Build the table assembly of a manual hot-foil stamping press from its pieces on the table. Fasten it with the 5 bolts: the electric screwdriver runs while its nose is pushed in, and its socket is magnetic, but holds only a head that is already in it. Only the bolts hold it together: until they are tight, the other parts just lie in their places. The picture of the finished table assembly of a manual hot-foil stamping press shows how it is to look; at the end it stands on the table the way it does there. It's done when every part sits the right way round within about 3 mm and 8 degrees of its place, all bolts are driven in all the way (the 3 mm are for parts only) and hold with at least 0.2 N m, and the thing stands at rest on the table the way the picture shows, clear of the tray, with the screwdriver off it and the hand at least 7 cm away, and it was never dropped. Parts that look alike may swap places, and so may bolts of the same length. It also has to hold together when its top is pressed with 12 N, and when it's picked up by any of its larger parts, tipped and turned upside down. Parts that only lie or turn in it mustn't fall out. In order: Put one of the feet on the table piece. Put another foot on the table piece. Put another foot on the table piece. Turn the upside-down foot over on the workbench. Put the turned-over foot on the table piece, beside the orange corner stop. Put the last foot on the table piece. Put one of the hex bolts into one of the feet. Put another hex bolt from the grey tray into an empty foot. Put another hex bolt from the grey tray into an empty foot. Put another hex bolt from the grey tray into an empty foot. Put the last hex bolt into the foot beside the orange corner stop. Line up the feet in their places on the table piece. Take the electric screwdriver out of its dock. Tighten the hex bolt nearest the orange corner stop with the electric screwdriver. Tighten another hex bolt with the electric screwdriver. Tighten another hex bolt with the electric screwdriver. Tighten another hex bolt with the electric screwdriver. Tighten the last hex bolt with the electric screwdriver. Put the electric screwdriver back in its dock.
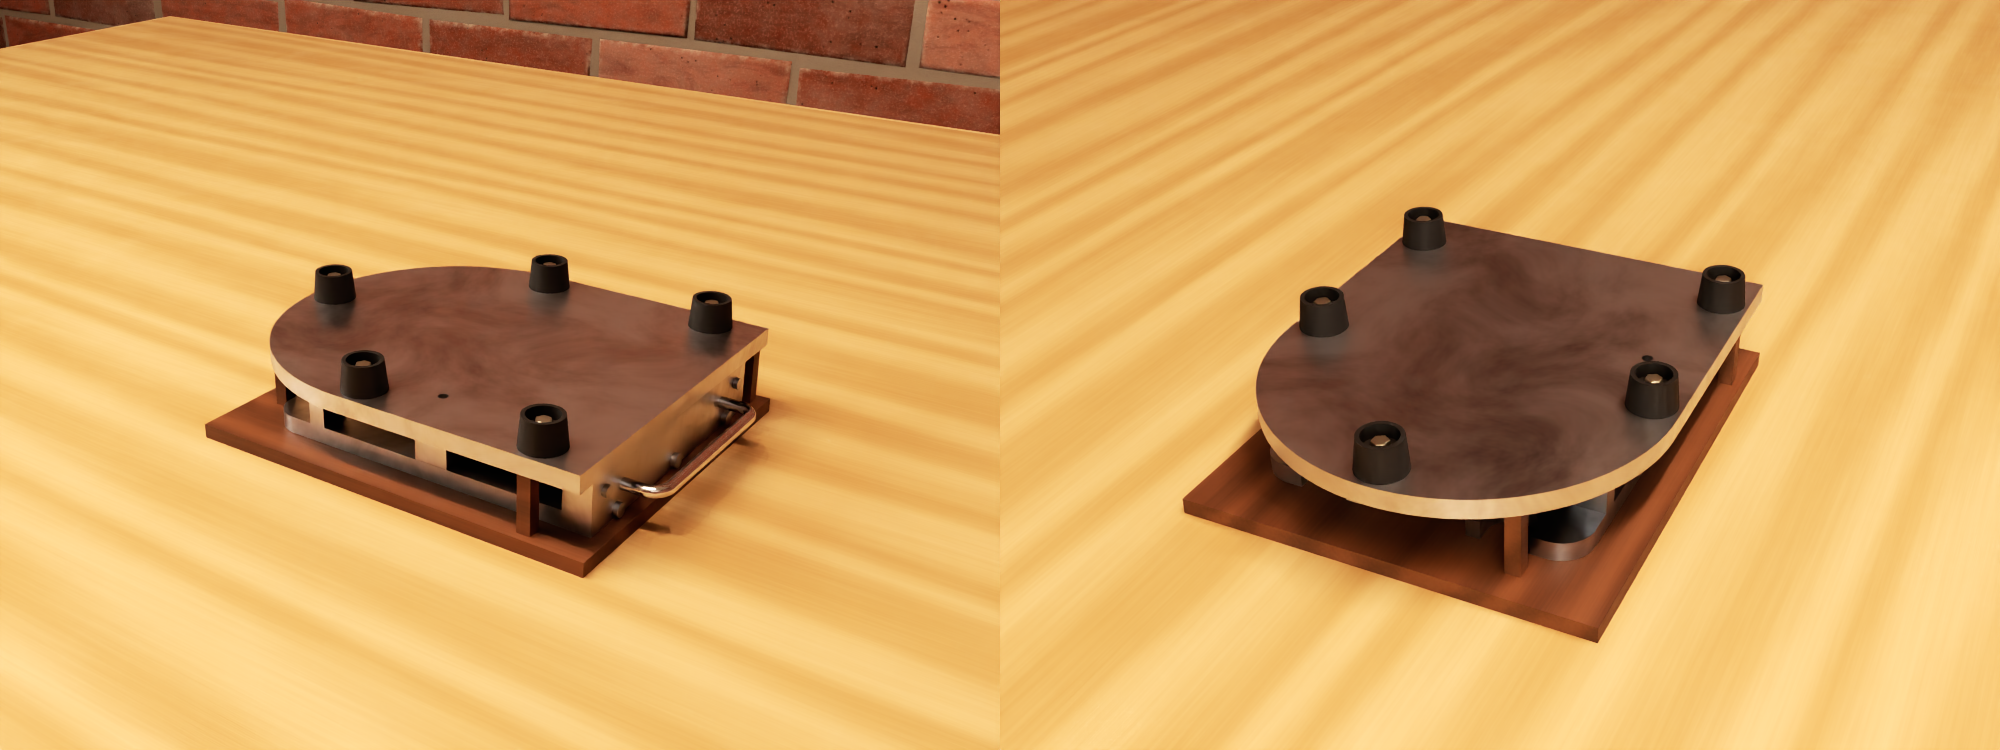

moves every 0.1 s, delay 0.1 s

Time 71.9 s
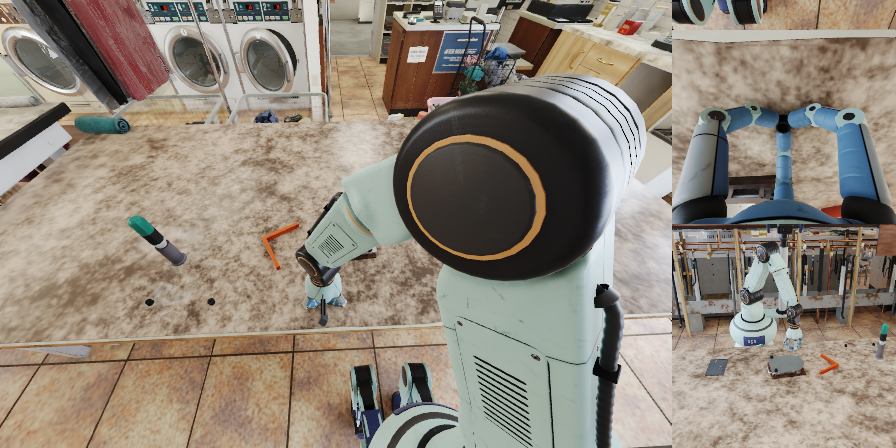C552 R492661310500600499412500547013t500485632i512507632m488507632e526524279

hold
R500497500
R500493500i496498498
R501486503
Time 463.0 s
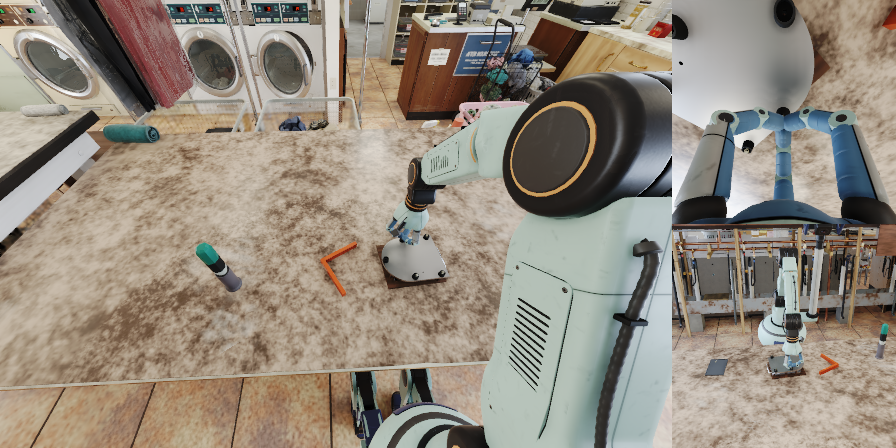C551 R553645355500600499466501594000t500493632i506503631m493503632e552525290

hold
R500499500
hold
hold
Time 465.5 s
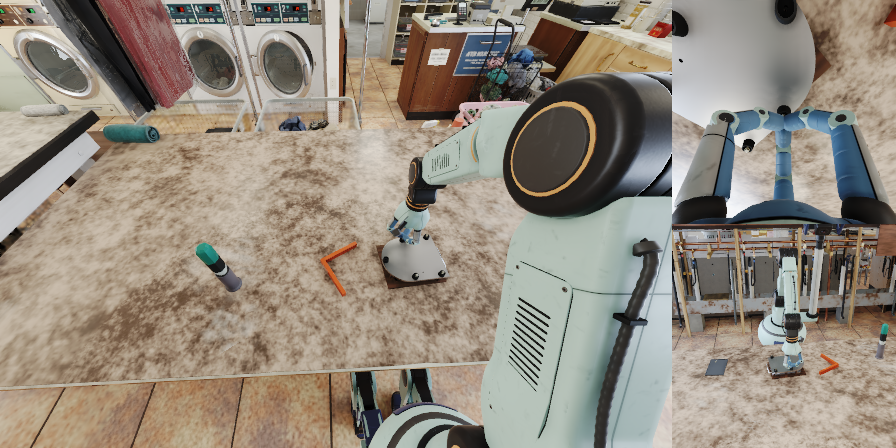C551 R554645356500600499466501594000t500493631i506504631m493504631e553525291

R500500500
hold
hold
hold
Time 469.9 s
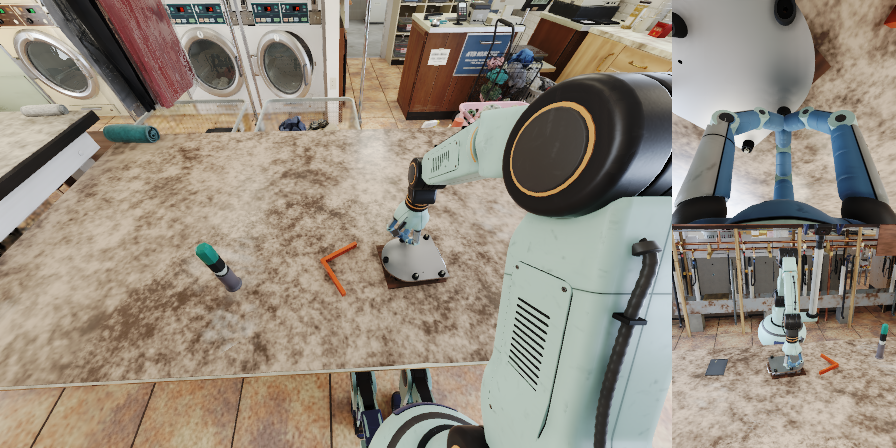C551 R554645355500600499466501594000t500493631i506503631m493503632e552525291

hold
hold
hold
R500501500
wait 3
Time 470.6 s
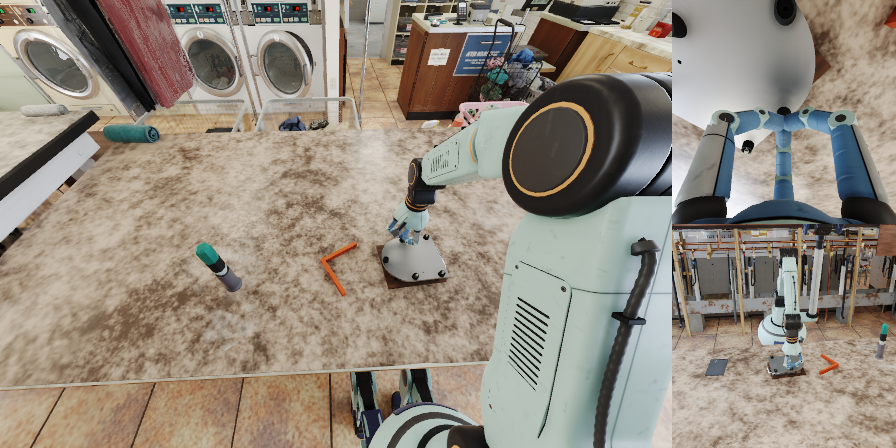C551 R554646356500600499466501594000t500493631i506503631m493503632e552525291

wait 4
Rm501500500
Rm501500500
Rt500498500i502501500m498501500
hold
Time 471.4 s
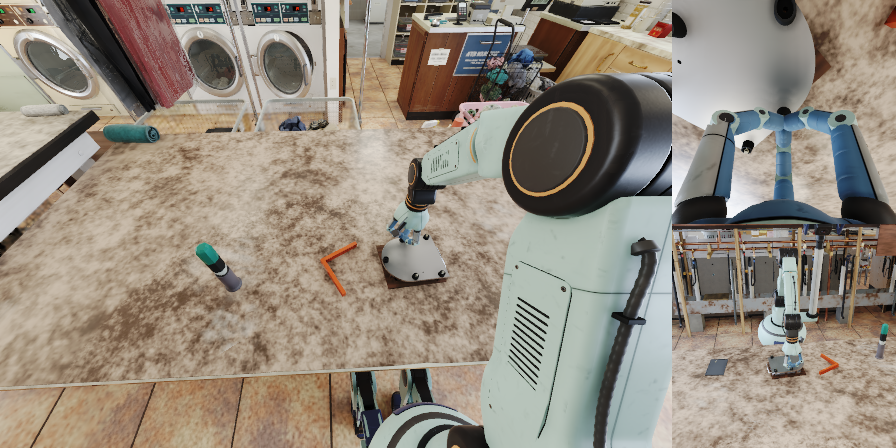C551 R554646355500600499466501594000t500493631i506503631m493503632e552525291

hold
Rt500497501i503502501m498501501
Rm498501501
hold
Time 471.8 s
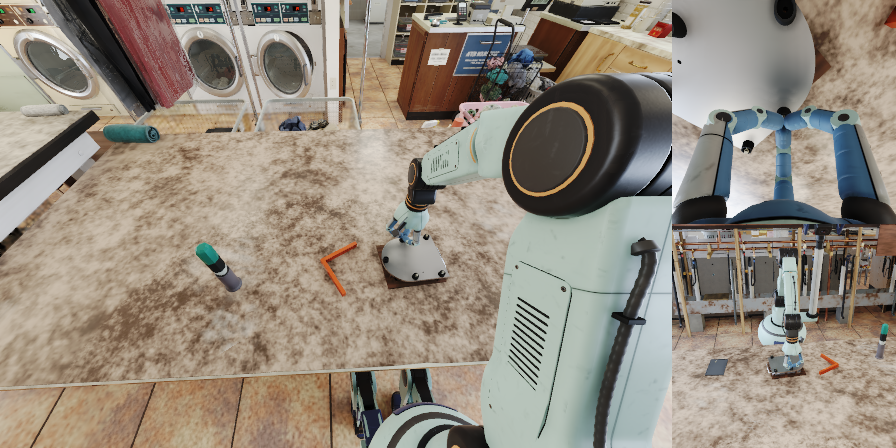C551 R554646355500600499466501594005t500490632i509505632m491505632e552525291

Rt500499500m499501500
Rt500499500
Rt500497500i502501500m498502500
Rt500498500
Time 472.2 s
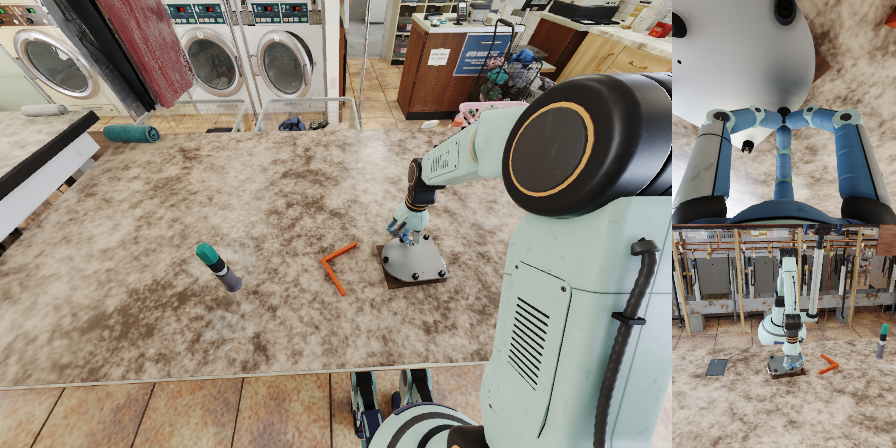C551 R554646355500600499466501594008t500488632i510506632m490506632e552525291

R500499500
R500496500
R500493500
R500491500
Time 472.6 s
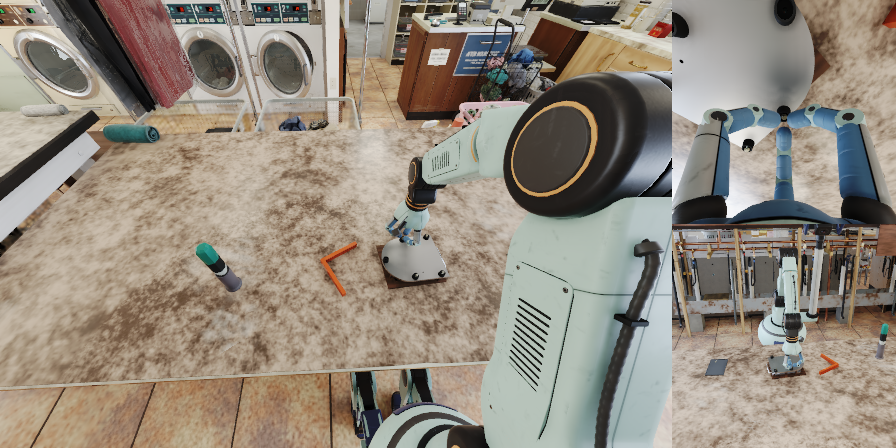C551 R554644355500600499466501594011t500487632i511506632m488507633e552525290

R500492500t500497500i502502500m498501500
R500495500
R500497500
hold
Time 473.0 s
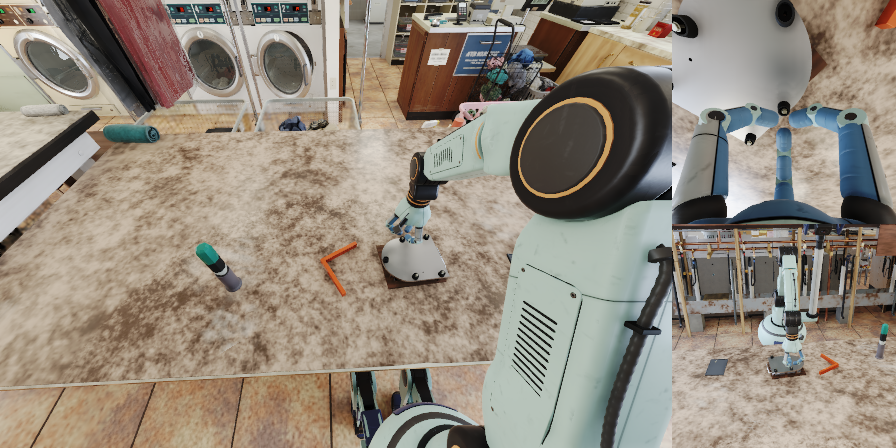C551 R554642356500600499466501594015t500484632i513508632m487508633e552524289

hold
hold
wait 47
R503499499
R507496497t500503500i499499500m502499500
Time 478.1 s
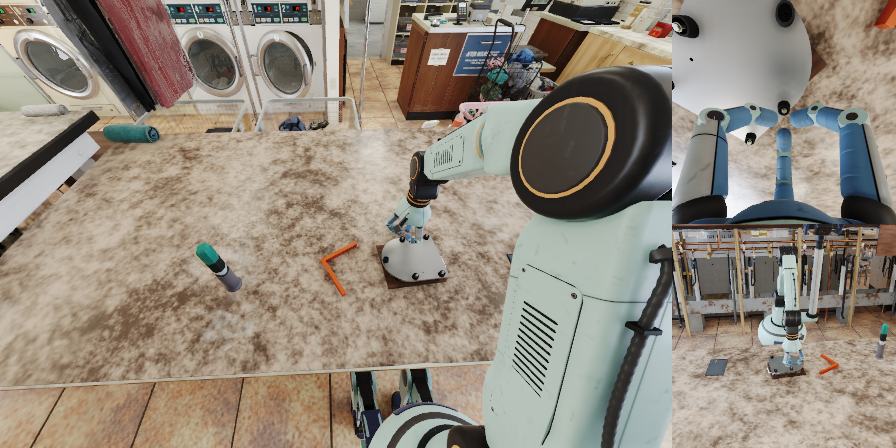C551 R554641356500600499466501594016t500484632i513508632m486508633e553524288

R516493493500501500500t500502499i498498499m502499499
R524492490500503500500t500503498i496497497m504497497
R534493487500507500500t500503499i496497498m504498498
R541495483500511500500t500502499
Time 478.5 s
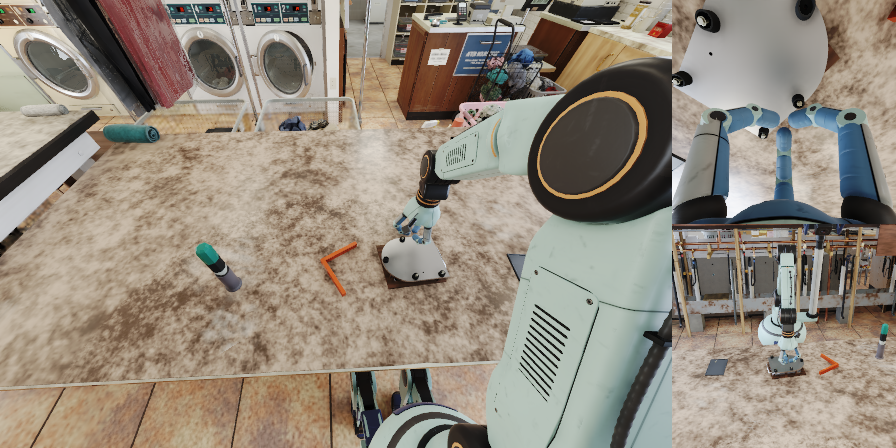C551 R562638352500600499469501595010t500487631i511506631m489506631e556521284

R545498482500513500500
R547500482500514500500t500498501i502502502m498501502
R548501482500514499500t500498502
R548501482499514499500
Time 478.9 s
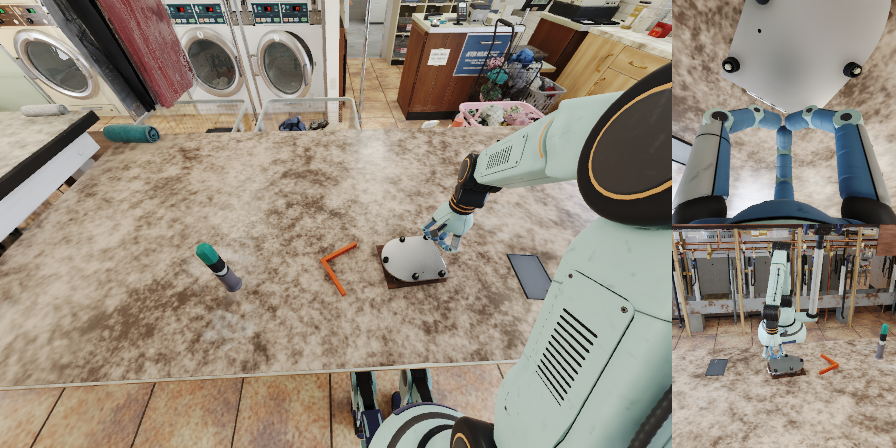C551 R582638344499600499489500599008t500487631i510506631m490506631e562519281

R547500483499514500500
R546500484500514499500i501500501
R547500483500514499500
R546500483500514499500
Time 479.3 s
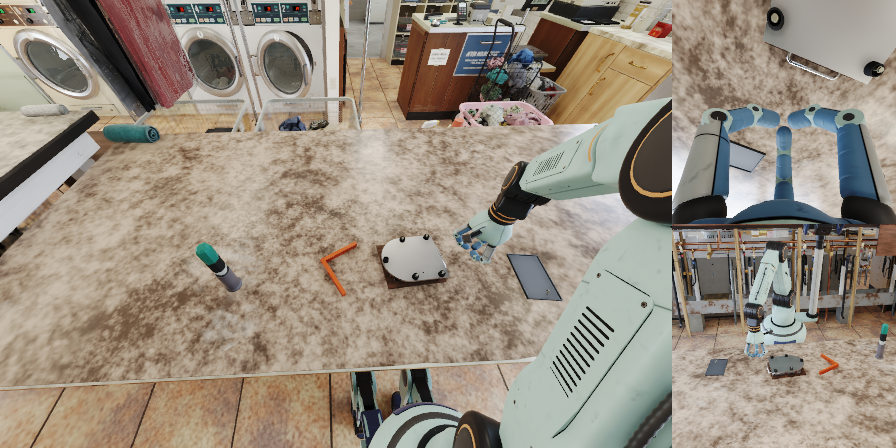C551 R602638337499600499510501600011t500486633i511507632m489506632e569519280

R547500482500514499500
R547500481499514499500
R546499481499514500500
R545499482500514500500
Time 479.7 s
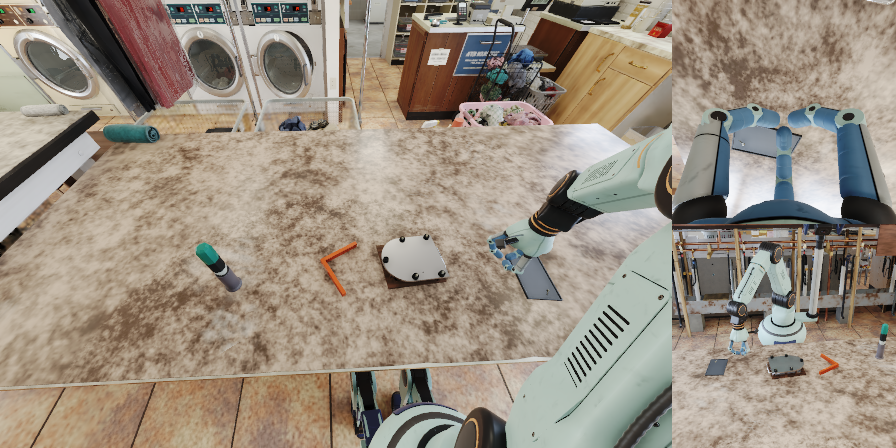C551 R622638329499600499531501595011t500486633i512507633m489506632e577521279

R544501483500514499500
R544502483500514499500
R542508484500512499500
R538516486499509499500
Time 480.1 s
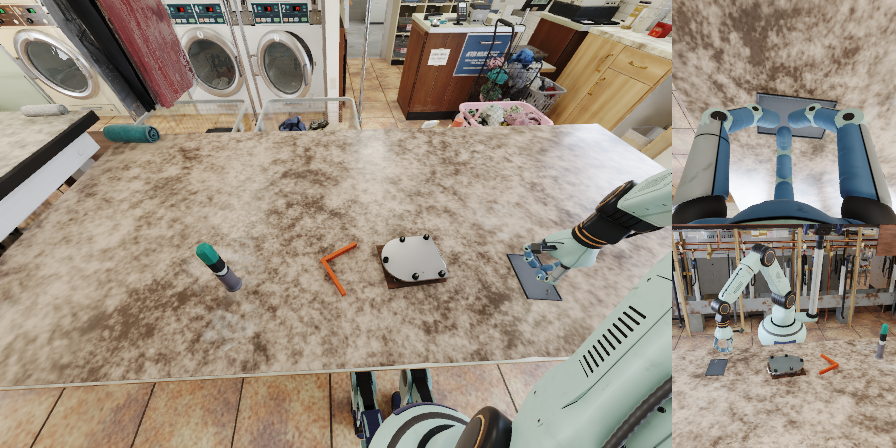C551 R642638321499600500550501587011t500486633i512507633m489506632e588525279

R529521489499505499500
R520522492500503499500
R512518495
R507513497
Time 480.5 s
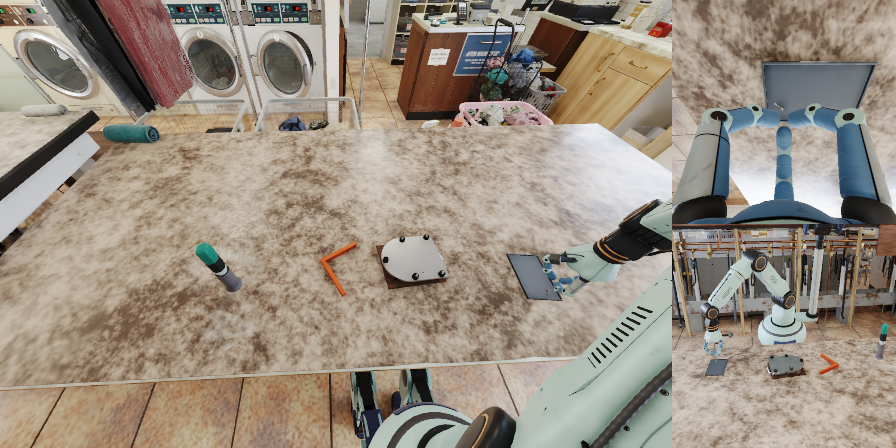C551 R653647317499600499556501583011t500486633i512507633m489506632e596531281

R503508499
R502505499
R501503500
hold
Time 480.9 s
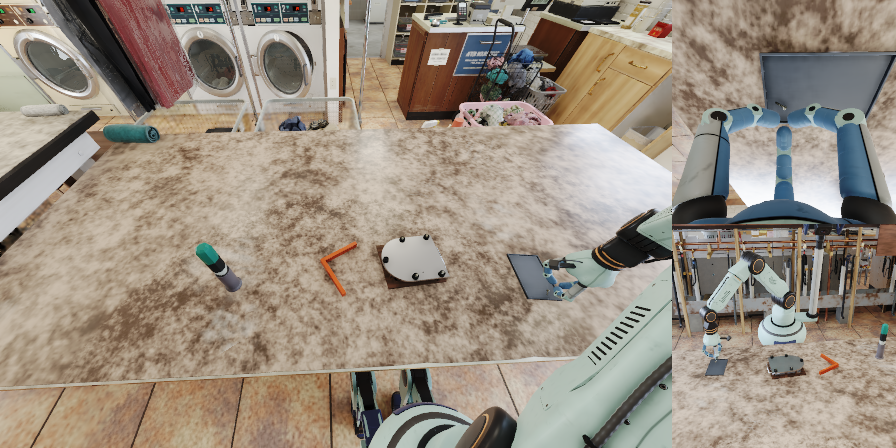C551 R655650316500600499556501583011t500486633i512507633m489506632e597533282

hold
hold
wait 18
R500502499
R500505499
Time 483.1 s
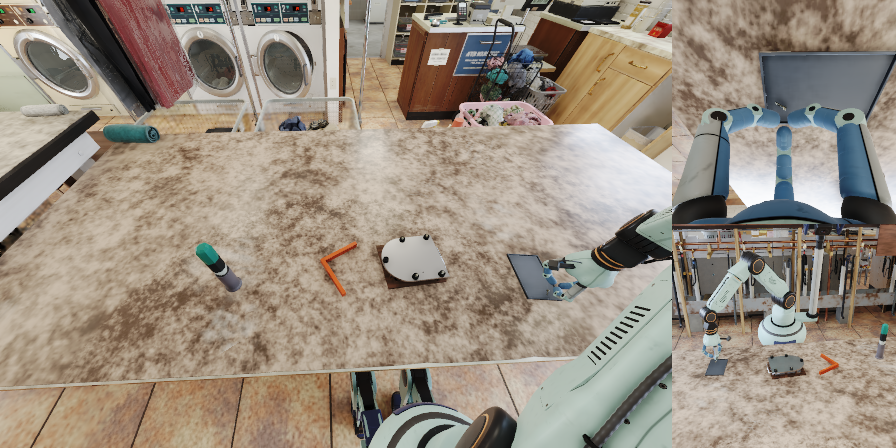C551 R655651316500600499556501583011t500486633i512507633m489506632e597533282

R500506500
R500506501
R500506501
R500506500
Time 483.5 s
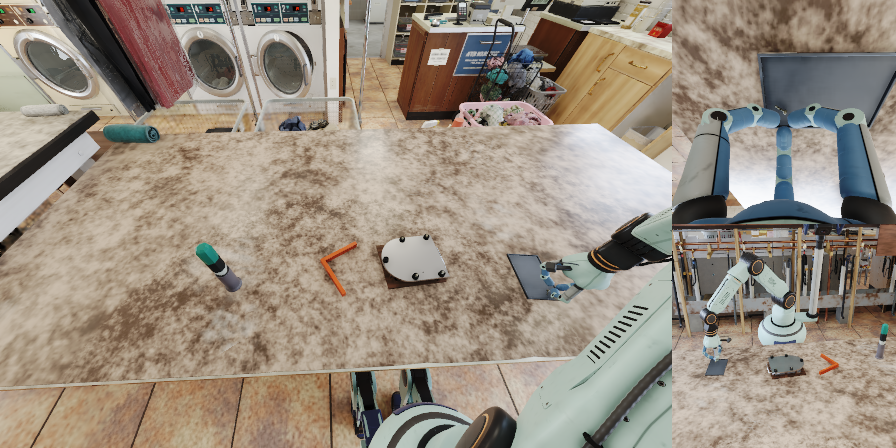C551 R654653316500600499556501583011t500486633i512507633m489506632e598534283

R500506500
R500506500
R500505500
R501505500
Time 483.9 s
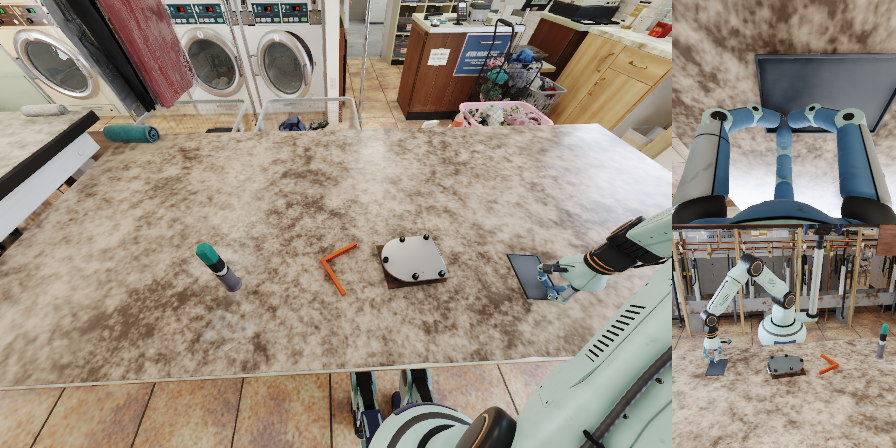C551 R654656316500600499556501583011t500486633i512507633m489506632e599535283

R501504500
R500502501
R500502500
R500502500
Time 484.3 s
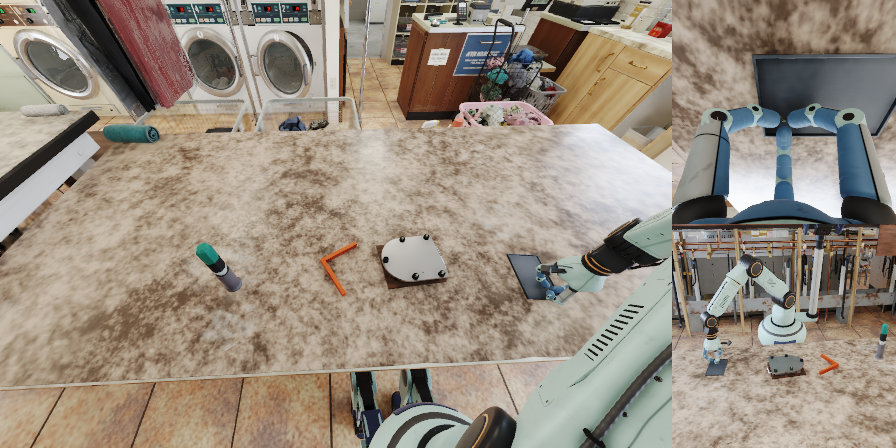C551 R655657316500600499556501583011t500486633i512507633m489506632e600536284

R500502500
R500502500
R500502500
R500500500
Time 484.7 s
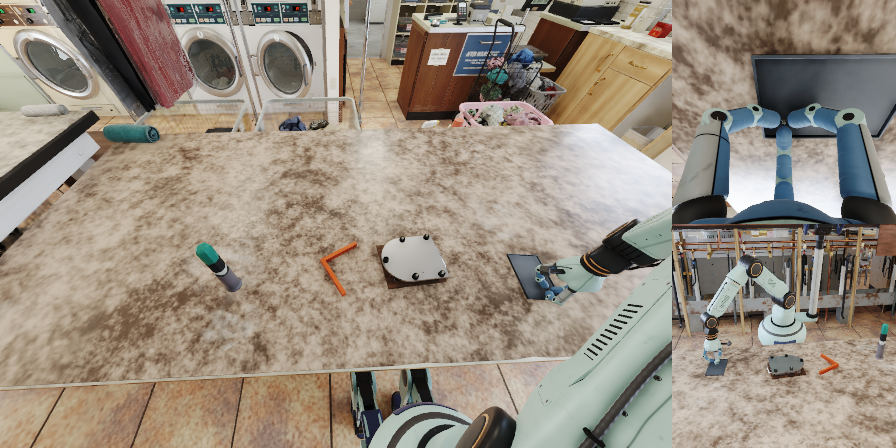C551 R655658316500600499556501583010t500487632i512507633m489506632e600536284

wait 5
Rt500501500i499499500m501500500
Rt500505500i496497500m504498500
hold
Rt500505500i495498500m504497500
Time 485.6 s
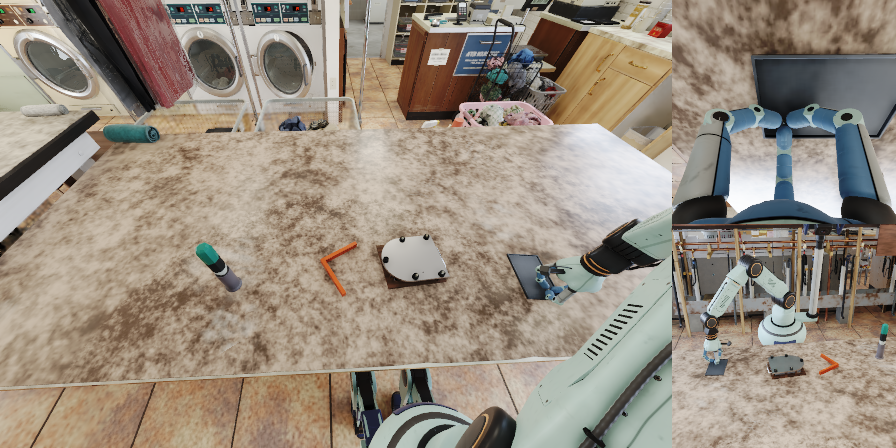C551 R655658316500600499556501583004t500490632i509505633m491505633e600536284

Rt500504500i499500499m500499500
Rt500504500i500500499
Rt500500499i497498498m503498498
Ri496497497
